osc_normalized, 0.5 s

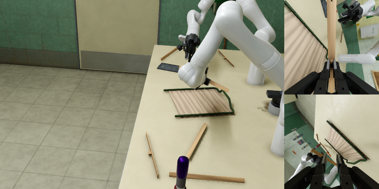R 468 -263 159, 9 85 -51, -62 -36 -70, 26. L 400 -2 156, -25 -87 -43, -37 -33 87, 7. Camera 543 1535 884, 9 -87 -48, -99 -12 3

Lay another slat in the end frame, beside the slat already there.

[0.175, -0.540, -0.109, -0.332, 0.391, -0.254, 0.40, -0.161, -0.086, -0.107, 0.376, -0.296, -0.283, 1.00]
